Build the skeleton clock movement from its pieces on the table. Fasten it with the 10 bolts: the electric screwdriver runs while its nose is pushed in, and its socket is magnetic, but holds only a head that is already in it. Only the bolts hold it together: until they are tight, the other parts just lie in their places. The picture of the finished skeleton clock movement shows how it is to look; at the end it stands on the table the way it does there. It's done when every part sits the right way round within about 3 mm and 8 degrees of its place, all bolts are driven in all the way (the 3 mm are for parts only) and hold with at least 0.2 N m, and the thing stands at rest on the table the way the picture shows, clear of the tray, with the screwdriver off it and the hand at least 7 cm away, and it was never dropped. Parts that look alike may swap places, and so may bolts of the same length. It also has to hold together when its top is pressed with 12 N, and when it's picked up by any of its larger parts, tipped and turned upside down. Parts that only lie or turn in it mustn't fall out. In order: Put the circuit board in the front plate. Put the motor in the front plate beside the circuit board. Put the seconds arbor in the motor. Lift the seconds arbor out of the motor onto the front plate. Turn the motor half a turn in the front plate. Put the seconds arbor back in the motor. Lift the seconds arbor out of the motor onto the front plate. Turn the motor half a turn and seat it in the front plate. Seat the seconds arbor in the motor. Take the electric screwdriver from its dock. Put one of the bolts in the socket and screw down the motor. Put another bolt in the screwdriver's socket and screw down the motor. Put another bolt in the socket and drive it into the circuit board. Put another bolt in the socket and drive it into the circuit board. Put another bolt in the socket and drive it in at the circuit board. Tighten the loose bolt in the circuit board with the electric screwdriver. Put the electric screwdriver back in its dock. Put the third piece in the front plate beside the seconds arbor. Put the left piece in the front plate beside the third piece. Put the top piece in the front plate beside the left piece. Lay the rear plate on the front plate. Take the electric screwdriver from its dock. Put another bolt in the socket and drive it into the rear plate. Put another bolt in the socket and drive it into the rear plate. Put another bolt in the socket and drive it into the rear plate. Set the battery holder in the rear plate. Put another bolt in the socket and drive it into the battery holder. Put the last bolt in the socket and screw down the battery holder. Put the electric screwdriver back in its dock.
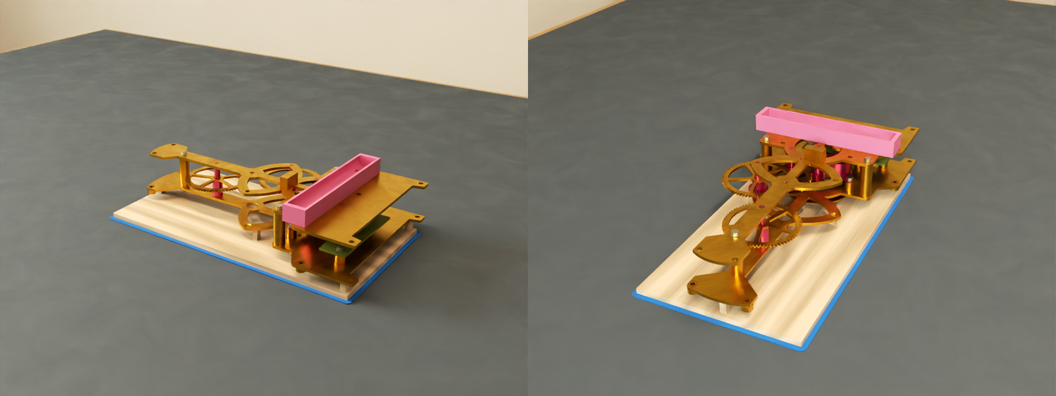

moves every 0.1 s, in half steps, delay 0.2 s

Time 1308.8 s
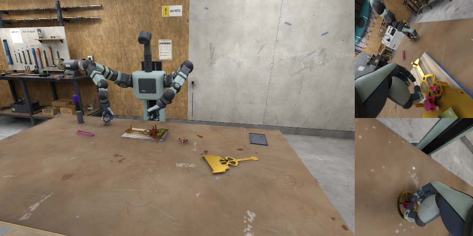C519 R369625576471584453558554561003t514525591i516544592m505537563r491534555e337528619 L460607536492599487599506486005t515473590i515447592m506464562r491466555e517528593

Rt501506498i500498498
Rt501505499m500500497r500500497
Rt500504499i500497499m500500497
Rr500500498
Rm500500497r500500498
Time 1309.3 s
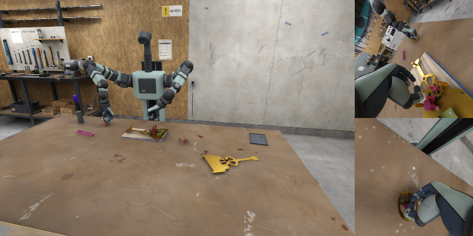C519 R369625576471584453558554561000t515529590i516544591m506537559r491534552e336528619 L460607536492599487599506486005t515473590i515447592m506464562r491466555e517528593

Ri501496498r500500498
Rm500500498r500501498
Rm500501498
Rr500501499
Rr500501499
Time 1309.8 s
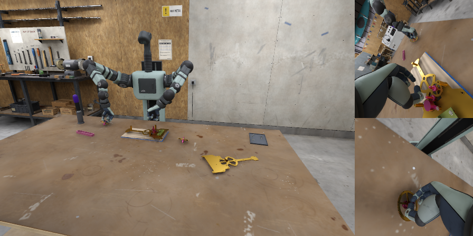C519 R369625576471584453558554561000t515529590i516543591m506537555r491535549e336528619 L460607536492599487599506486005t515473590i515447592m506464562r491466555e517528593

hold
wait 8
R500492503
R500486503
R500478503
R501470504
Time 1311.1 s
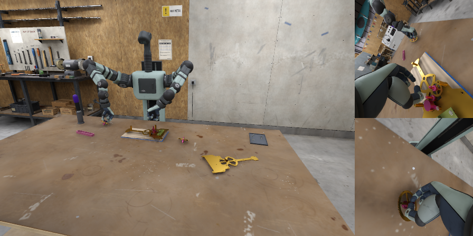C519 R369623576471584453558554561000t514529590i516544591m506538554r491536548e336527620 L460607536492599487599506486005t515473590i515447592m506464562r491466555e517528593

R501464501
R500464500
R500468500e499492507
R501474501
R501484501
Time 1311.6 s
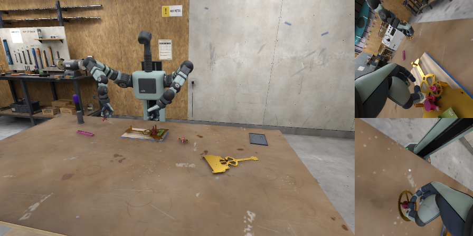C519 R369615576471584453558554561000t514529590i516544591m506538554r491536548e336523623 L460607536492599487599506486005t515473590i515447592m506464562r491466555e517528593

hold
hold
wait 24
Rt501503499
hold
hold
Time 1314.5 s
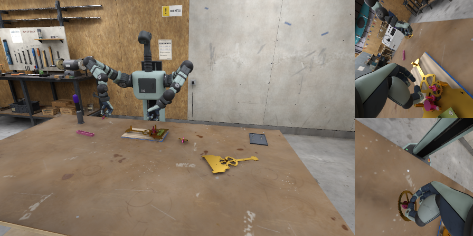C519 R369614576471584453558554561000t514529590i516544591m506538554r491536548e336523624 L460607536492599487599506486005t515473590i515447592m506464562r491466555e517528593

hold
hold
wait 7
R508498500501502499500 L503500503500496500500
R520496497501506496500i500496497 L506500503500492503500
R532492489501512493500 L510502501501486504500
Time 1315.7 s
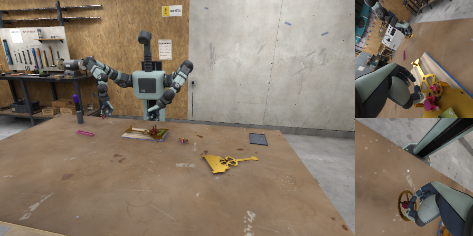C519 R369614576471584453558554561000t515529590i516543591m506538554r491536548e336523624 L460607536492599487599506486005t515473590i515447592m506464562r491466555e517528593

R542490485501516490500i501496497 L510502501502482507500
R555490481501520487500 L513504501503478508500
R566490475503524486500 L517504502503472508500
R579490470502528483500 L520504502503466511500
R587488467502530480500 L523506502503464511500
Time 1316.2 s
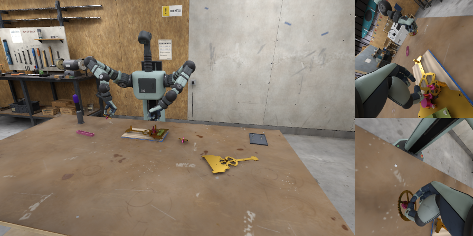C519 R380612572472587459571547553000t515529590i516543591m506538554r491536548e341523618 L462608536489599488599512503005t515473590i515447592m506464562r491466555e523529596

R590486467504532479500e526522461 L523508502504462513500
R588484466504532479500 L523508502504462513500
R584484464502534477500 L523508500504462513500
R581486467502534477500 L524508498503462511500
R583488469504532479500 L524506501503460511500
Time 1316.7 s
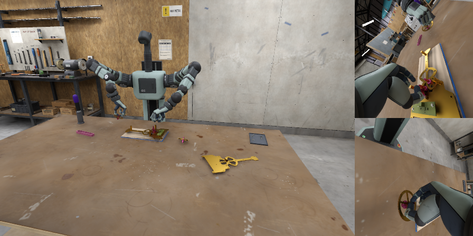C519 R404609562478593469590532530000t515529590i516543591m506538554r491536548e348527609 L468611536482597487590522537005t515473590i515447592m506464562r491466555e533531601

R583486469504532479500 L521504504504460513500
R584484470502532480500 L520506502504462513500
R590482470501532479500e540524469 L520508502504462513500
R590484467502532477500 L520508502504462513500
R586486466504534479500 L518508501503462511500
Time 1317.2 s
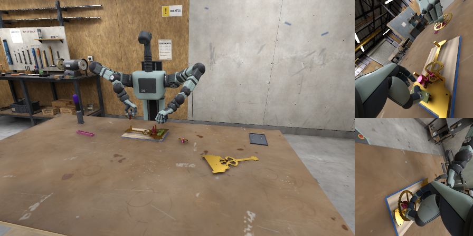C519 R427605553488597478599513501000t515529590i516543591m506538554r491536548e358532601 L474613536476596483568529568005t515473590i515447592m506464562r491466555e540534606

R577488469502532480500 L517506500503464511500e516518507
R570490473501528482500 L516508501503468511500
R559494479501522484500 L514508503503474508500
R545498485501518487500t500504499 L510504501502478507500
R525504491500512492500 L507502501501482504500
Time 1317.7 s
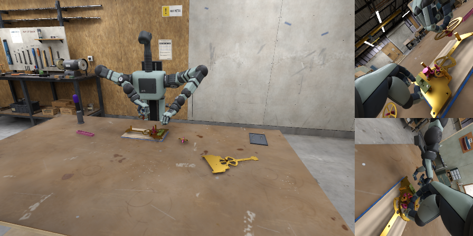C519 R450603544501598483596494471000t515529590i516543591m506538554r491536548e370537594 L479615535472593478537532587005t515473590i515447592m506464562r491466555e544538608

R507516498 L506500500501486504500
R497516503 L504500501500492503500
hold
R499500504
hold
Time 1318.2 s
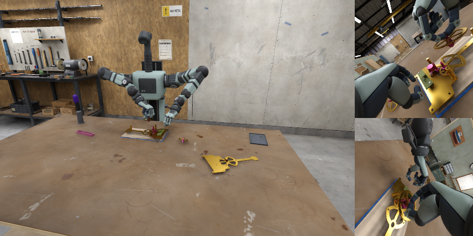C519 R454605542503598483594491466000t515529591i516543591m506538554r491536548e372539593 L481616535471593476526532591005t515473590i515447592m506464562r491466555e545539608

hold
hold
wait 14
R496504501500502500500
R492512500499502499500e494518494
R492526500
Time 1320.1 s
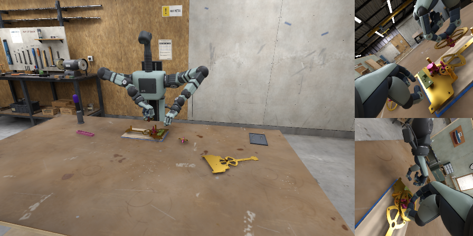C519 R454606542503598483594491466000t515529591i516543591m506538554r491536548e371539593 L481616535471593476526532591005t515473590i515447592m506464562r491466555e545539608

R494538500
R497540500 L499498501
R500534500t500504498
R497526503
R496518504
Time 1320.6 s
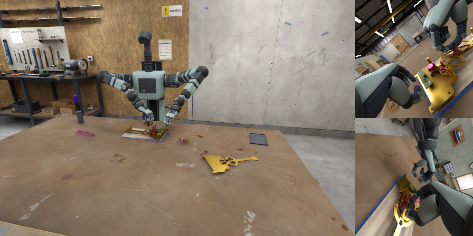C519 R453615542504598482593490466000t515529591i516543591m506538554r491536548e371545591 L481616535471593476526532591005t515473590i515447592m506464562r491466555e545539608

R496510504
hold
hold
R499498501i501496498
hold
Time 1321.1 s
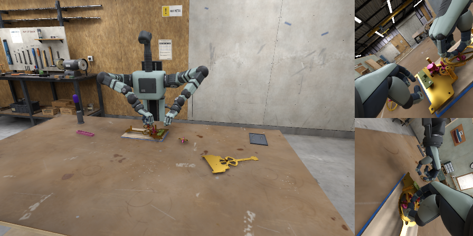C519 R453618542504598482593490466000t515529591i516543591m506538554r491536548e371547591 L481616535471593476526532591005t515473590i515447592m506464562r491466555e545539608

hold
hold
hold
hold
hold
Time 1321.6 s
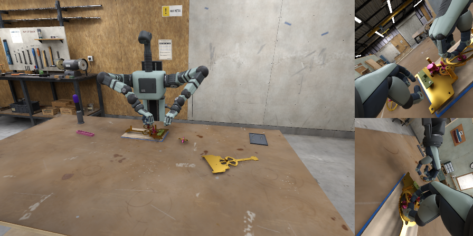C519 R453618542504598482593490466000t515529591i517543591m506538554r491536548e371547591 L481616535471593476526532591005t515473590i515447592m506464562r491466555e545539608

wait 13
Rt501504498
hold
hold
hold
hold
hold
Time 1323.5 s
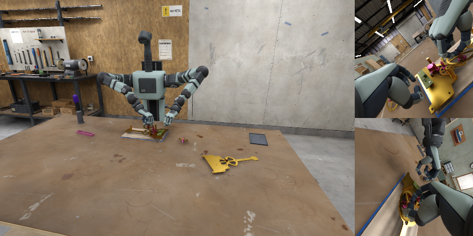C519 R453618542504598482593490466000t515529590i517543591m506538554r491536548e371547591 L481616535471593476526532591005t515473590i515447592m506464562r491466555e545539608

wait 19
Rt501504498
hold
hold
hold
hold
hold
hold
hold
hold
hold
hold
hold
hold
hold
hold
hold
hold
R497498503497502500500
R499498504494504500500
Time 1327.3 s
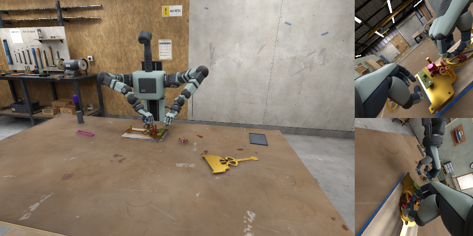C519 R453618542504598482593490466000t515529590i517543591m506538554r491536548e371547591 L481616535471593476526532591005t515473590i515447592m506464562r491466555e545539608

R500498503490504502500
R500500503487504502500
R501500504486506500500
R499498504487506499500
R499498504489504500500
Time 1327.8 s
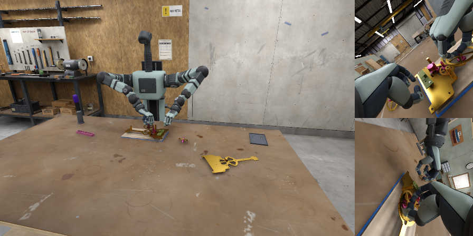C519 R453618542502596473592488463000t515530590i517543591m506538554r491536548e370546591 L481616535471593476526532591005t515473590i515447592m506464562r491466555e545539608

R499500501490504502500
R500500503
hold
R499498501499500499500
hold
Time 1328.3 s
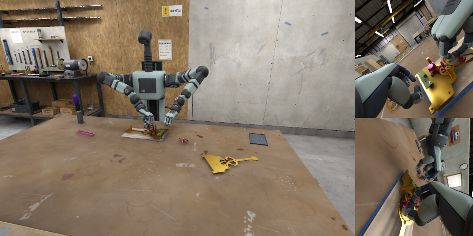C519 R453618542500594467591486461000t515530590i517543591m506538554r491536548e370546591 L481616535471593476526532591005t515473590i515447592m506464562r491466555e545539608

hold
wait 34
R497500503
hold
R499502501
R499502501
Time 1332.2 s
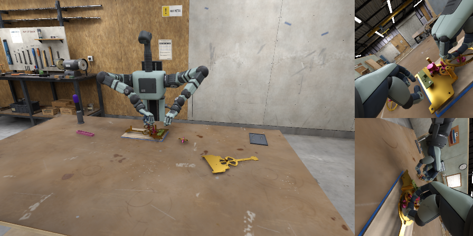C519 R453618542501594466591485461000t515530590i517543591m506538554r491536548e370546591 L481616535471593476526532591005t515473590i515447592m506464562r491466555e545539608

R499502501
Rt501504499
hold
hold
hold
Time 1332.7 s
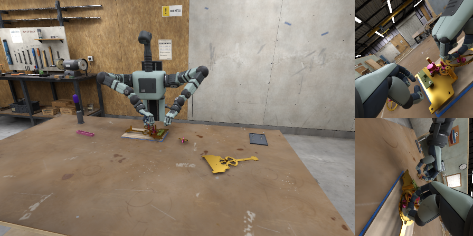C519 R453619542501594466591485461000t515530591i517543591m506538554r491536548e370547591 L481616535471593476526532591005t515473590i515447592m506464562r491466555e545539608

hold
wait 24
Rt501504498
hold
hold
hold
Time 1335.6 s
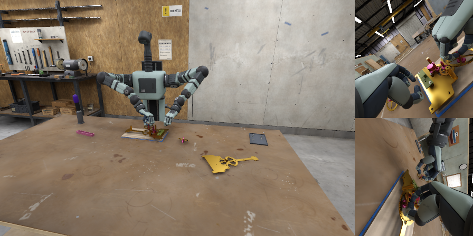C519 R453619542501594466591485461000t515530591i517543591m506538554r491536548e370547591 L481616535471593476526532591005t515473590i515447592m506464562r491466555e545539608

hold
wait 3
R497498500
R497496500
R497494500
R497492503
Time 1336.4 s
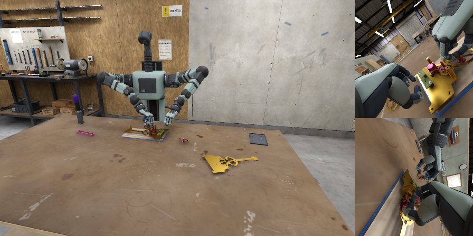C519 R453618542501594466591485461000t516530590i517543591m506538554r491536548e370547591 L481616535471593476526532591005t515473590i515447592m506464562r491466555e545539608

hold
R499498501
R499502501
R499504501
R499504501e499512499
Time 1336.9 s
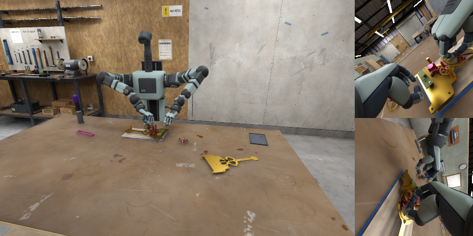C519 R453618542501594466591485461000t516530590i517543591m506538554r491536548e370546591 L481616535471593476526532591005t515473590i515447592m506464562r491466555e545539608

R499504501
hold
R499502501
hold
hold
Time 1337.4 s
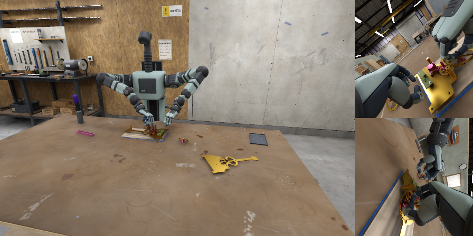C519 R453619542501594466591485461000t516530590i517543591m506538554r491536548e370548591 L481616535471593476526532591005t515473590i515447592m506464562r491466555e545539608

hold
hold
hold
hold
hold
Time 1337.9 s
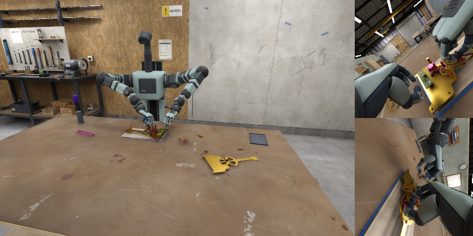C519 R453619542501594466591485461000t516530590i517543591m506538554r491536548e370548591 L481616535471593476526532591005t515473590i515447592m506464562r491466555e545539608

hold
hold
hold
hold
hold
hold
hold
hold
hold
hold
hold
hold
Rt501503499
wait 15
R499498501
R499496501
R499494501
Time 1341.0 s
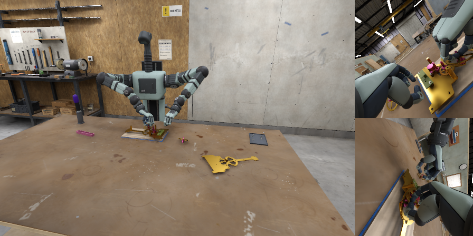C519 R453619542501594466591485461000t516530590i517543591m506538554r491536548e370548591 L481616535471593476526532591005t515473590i515447592m506464562r491466555e545539608

R499494501t501505498
Rt500505498
R499496501499500501500
R500496503i500496497
R500496503497498503500
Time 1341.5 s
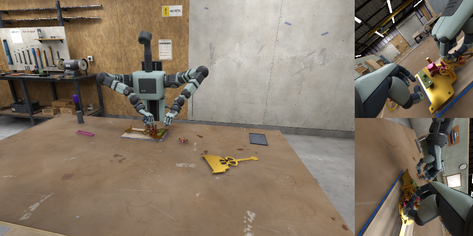C519 R453618542500594466591486461000t516530591i517543591m506538554r491536548e370547591 L481616535471593476526532591005t515473590i515447592m506464562r491466555e545539609

R497498503496498501500
R497500503494498503500
R499500501496498504500i500496498
R500498503496498504500
R499498504496498501500
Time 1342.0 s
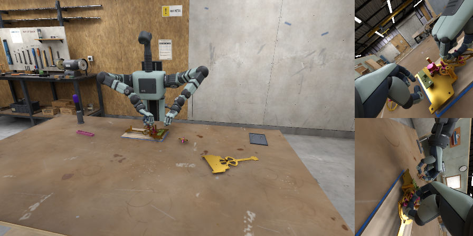C519 R453618542498593463592487463000t516530591i516543592m506538554r491536548e371546591 L481616535471593476526532591005t515473590i515447592m506464562r491466555e545539609

R499498504496498501500
R497500503496498504500
R499500504496498504500
R500498503494498503500
R500498503494498503500
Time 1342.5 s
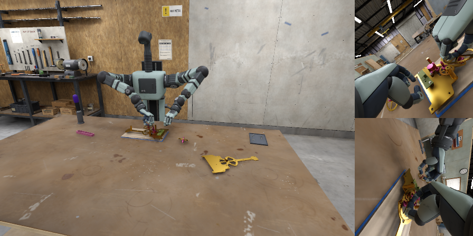C519 R453618542496591459593489466000t516530591i516543592m506538554r491536548e371546591 L481616535471593476526532591005t515473590i515447592m506464562r491466555e545539608

R499498504497498503500
R499498504497498503500i501495497
R499498501494498503500
R499500501494498503500t499504498
R499498504497498503500
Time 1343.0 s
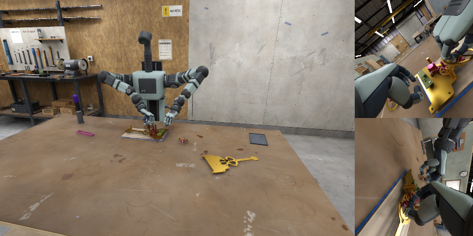C519 R453618542494589455594490468000t516530591i516543592m506538554r491536548e372545591 L481616535471593476526532591005t515473590i515447592m506464562r491466555e545539608

R499498504497498503500
R499498504494498503500
R499498501494498503500
R499498501496498504500
R500500503497498503500
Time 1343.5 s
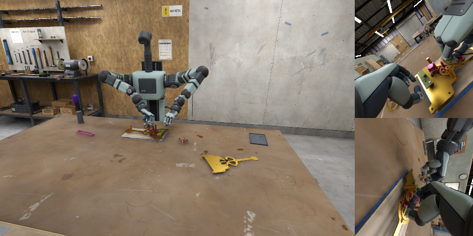C519 R453618542493587452595492470000t515530591i516543592m506538554r491536548e373544591 L481616535471593476526532591005t515473590i515447592m506464562r491466555e545539608

R500504503
R497506503
R499504501
Ri501496497
hold
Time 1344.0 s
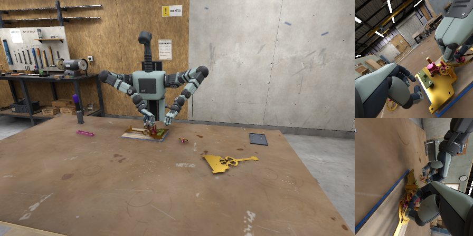C519 R453619542492587451595492471000t514530591i516543592m506538554r491536548e374544591 L481616535471593476526532591005t515473590i515447592m506464562r491466555e545539608

hold
hold
hold
hold
hold
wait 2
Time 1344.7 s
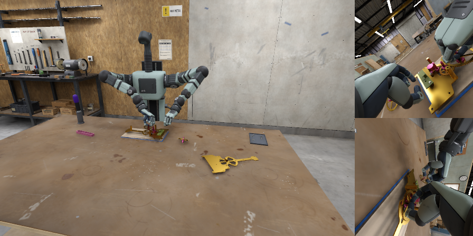C519 R453619542492587451595492471000t514530590i516543591m506538554r491536548e374544591 L481616535471593476526532591005t515473590i515447592m506464562r491466555e545539608

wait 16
Rt502504499
hold
hold
Rt501505498
hold
hold
hold
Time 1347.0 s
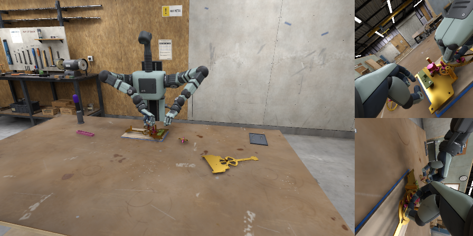C519 R453619542492587451595492471000t515530591i516543591m506538554r491536548e374544591 L481616535471593476526532591005t515473590i515447592m506464562r491466555e545539608

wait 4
R497498503
R497496503
R499494501
hold
R500494503
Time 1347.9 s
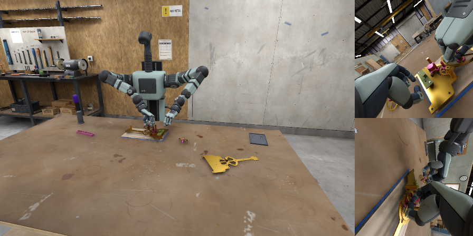C519 R453619542492587451595493471000t515530591i516543591m506538554r491536548e374544591 L481616535471593476526532591005t515473590i515447592m506464562r491466555e545539608

hold
R500500503
R499504501
R499506501
hold
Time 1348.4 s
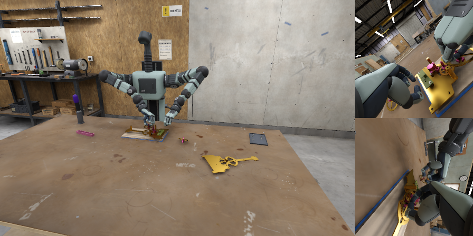C519 R453619542492587451595493471000t515530591i516543591m506538554r491536548e374544591 L481616535471593476526532591005t515473590i515447592m506464562r491466555e545539608

R497502503i501496498
hold
hold
hold
hold
